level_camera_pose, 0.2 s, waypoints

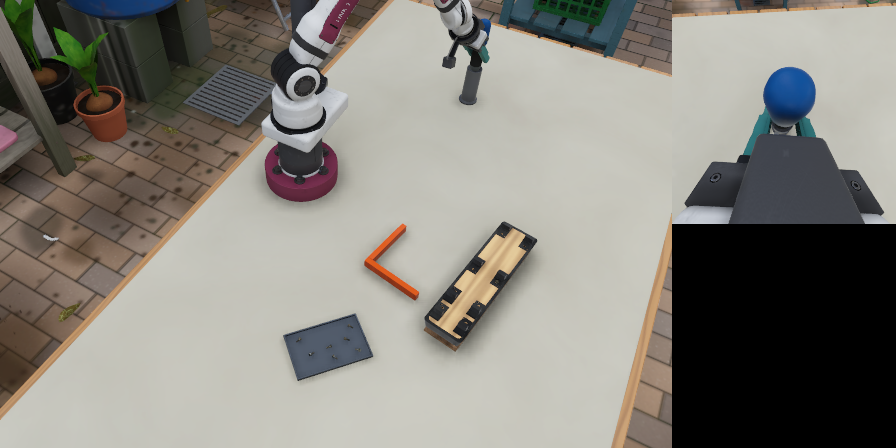R 364 868 1255, 43 77 48, 74 0 -67, 30. Camera 1764, 0 78 63, 100 -1 0
R591717564543577548574500433030

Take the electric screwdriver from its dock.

R591711563543577548574500433000
